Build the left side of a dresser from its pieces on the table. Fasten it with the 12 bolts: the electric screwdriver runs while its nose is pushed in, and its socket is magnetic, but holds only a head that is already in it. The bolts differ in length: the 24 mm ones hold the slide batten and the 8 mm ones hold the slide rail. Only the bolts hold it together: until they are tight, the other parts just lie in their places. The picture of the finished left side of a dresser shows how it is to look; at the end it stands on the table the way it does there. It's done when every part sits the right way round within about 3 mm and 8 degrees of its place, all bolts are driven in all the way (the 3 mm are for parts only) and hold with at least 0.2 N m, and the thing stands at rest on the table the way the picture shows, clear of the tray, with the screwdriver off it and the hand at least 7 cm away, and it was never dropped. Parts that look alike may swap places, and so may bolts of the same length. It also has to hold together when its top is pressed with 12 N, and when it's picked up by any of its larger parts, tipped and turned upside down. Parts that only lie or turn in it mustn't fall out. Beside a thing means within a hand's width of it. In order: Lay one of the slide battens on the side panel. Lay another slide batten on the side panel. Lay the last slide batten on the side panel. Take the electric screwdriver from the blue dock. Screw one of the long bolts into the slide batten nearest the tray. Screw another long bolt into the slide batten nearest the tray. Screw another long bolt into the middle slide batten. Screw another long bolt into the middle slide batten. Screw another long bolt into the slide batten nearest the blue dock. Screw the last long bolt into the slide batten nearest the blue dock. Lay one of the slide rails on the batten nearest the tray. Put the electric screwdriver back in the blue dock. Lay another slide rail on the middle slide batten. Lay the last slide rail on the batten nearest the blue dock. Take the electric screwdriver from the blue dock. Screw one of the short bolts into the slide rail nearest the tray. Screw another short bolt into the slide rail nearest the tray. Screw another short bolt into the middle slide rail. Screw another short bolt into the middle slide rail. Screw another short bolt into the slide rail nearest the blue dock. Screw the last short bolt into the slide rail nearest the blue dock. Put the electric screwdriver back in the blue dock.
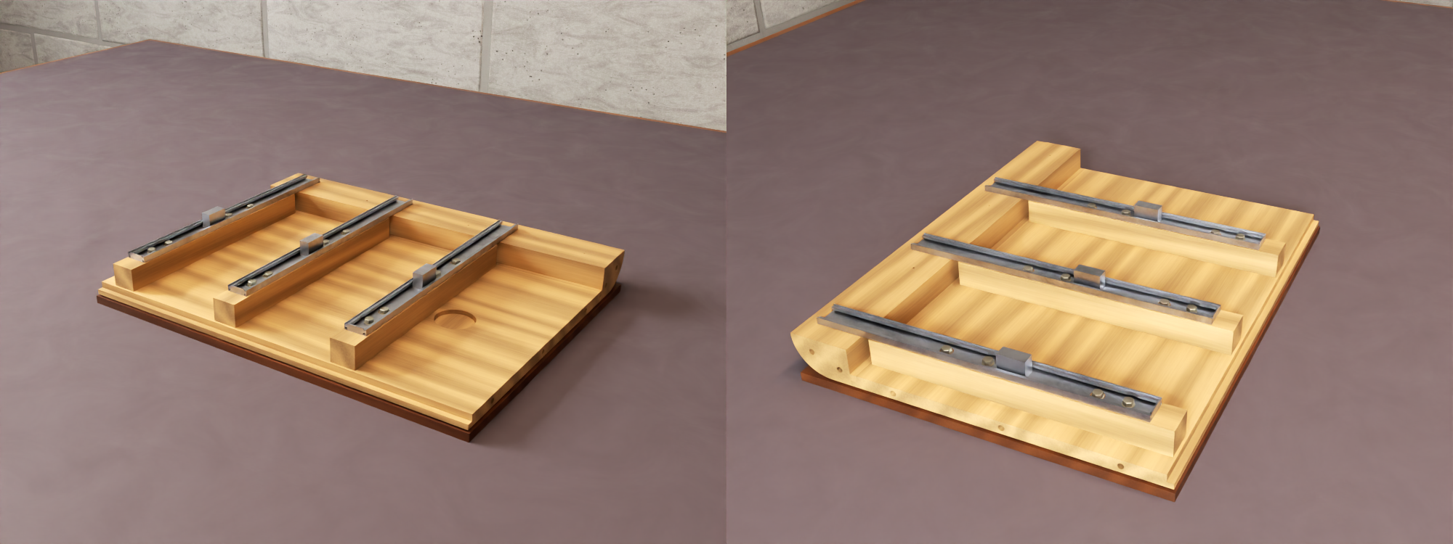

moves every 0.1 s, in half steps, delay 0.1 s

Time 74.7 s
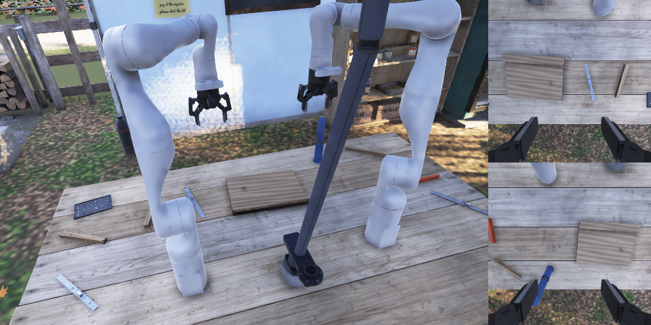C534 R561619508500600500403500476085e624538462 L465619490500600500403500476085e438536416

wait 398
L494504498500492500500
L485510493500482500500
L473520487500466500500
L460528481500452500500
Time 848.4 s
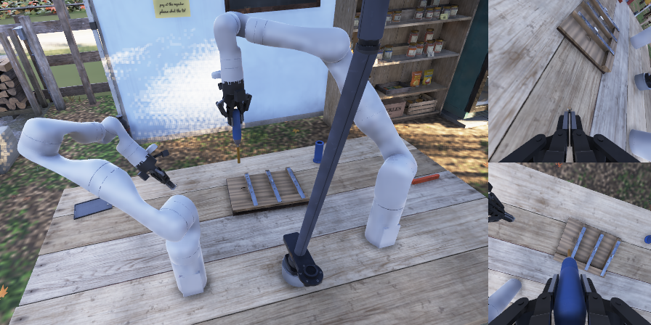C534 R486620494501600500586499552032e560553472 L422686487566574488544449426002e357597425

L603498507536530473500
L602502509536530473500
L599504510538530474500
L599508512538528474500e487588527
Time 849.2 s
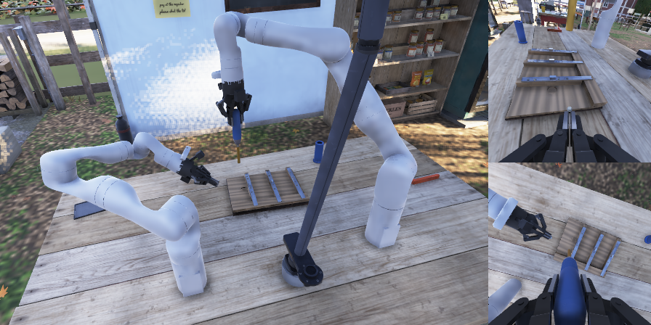C534 R486620494501600500586499552032e560553472 L465687492585552490493492401002e353629436

L538504506516508490500
L518502503
L506502500501502498500
hold
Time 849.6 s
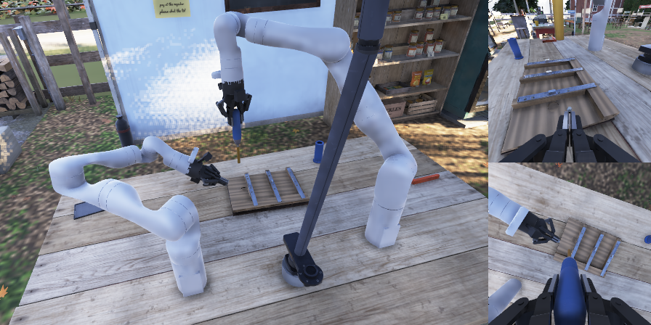C534 R486620494501600500586499552032e560553472 L470688492587548490489500401002e354634439

hold
hold
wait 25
R494500500
R484504497500502500500
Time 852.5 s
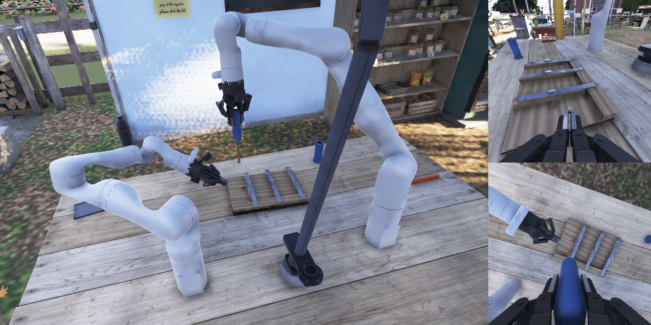C534 R485620494501600500586500552032e559554472 L470688492587548490489499401002e354634439

R470516495500506500500
R458526495500510500500
R453536496500512500500
R459540496500510500500
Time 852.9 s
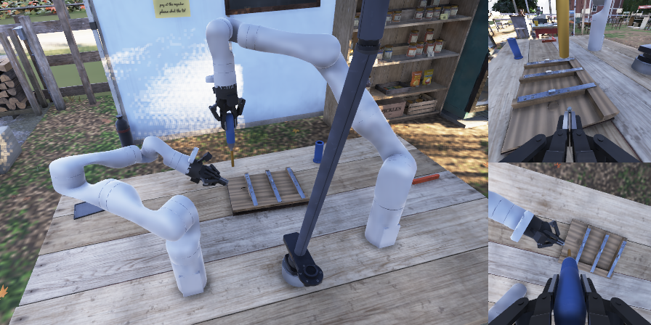C534 R476627493501600499589499545032e551559472 L470688492587548490489499401002e354634439

R472534495500506500500
R487524500
R497512501
hold
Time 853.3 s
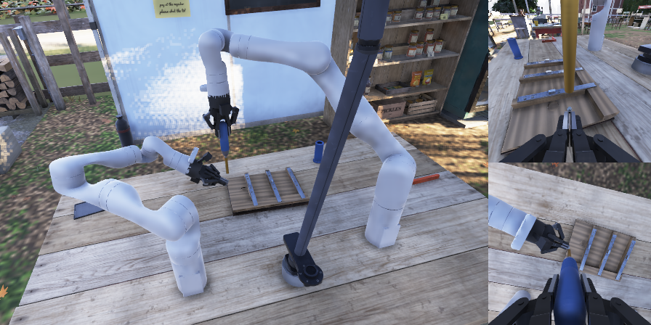C534 R474632492501600500590499544032e548562473 L470688492587548490489499401002e354634439

hold
hold
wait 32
R498500499
R498508499
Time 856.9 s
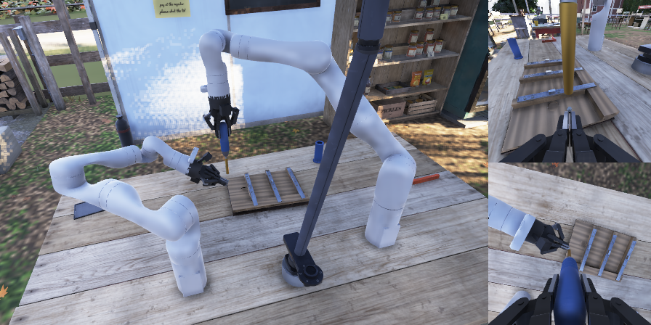C534 R474632492501600500590499544032e548561473 L470688492587548490489499401002e354634439

R501520498
R501526498
R500524500
R501520498
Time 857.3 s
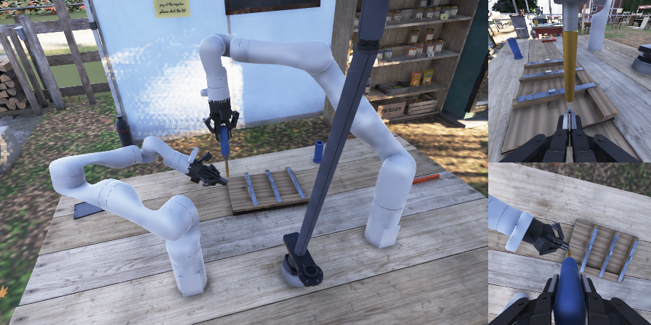C534 R473636492501600500590499543032e549561473 L470688492587548490489499401002e354634439

R501516498e505502510
R500508500 L499498502
R500506500
R500504500500496500500
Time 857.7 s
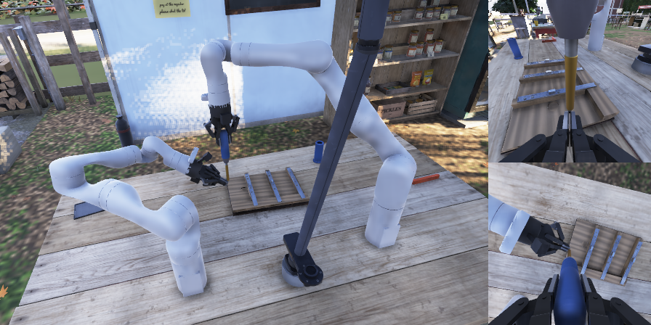C534 R473640492501600500590499544032e549562474 L470688493587548490489499401002e354634439

R501502498500494500500
R500502500500498500500
R500502500500506500500
hold
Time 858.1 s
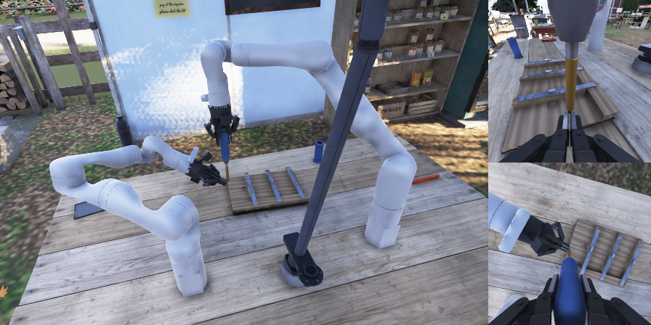C534 R474640492501600500589499545032e549562474 L470688493587549490489499401002e354634439

hold
hold
hold
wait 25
R500500500500494500500
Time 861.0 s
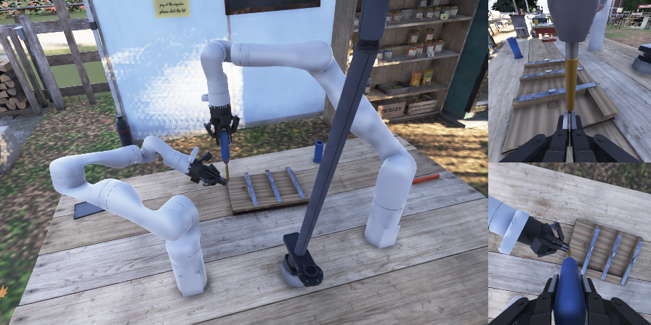C534 R474640492501600500590499543032e549562474 L470688493587549490489499401002e354634439

hold
R499502502500502500500
R499502502500508500500
hold
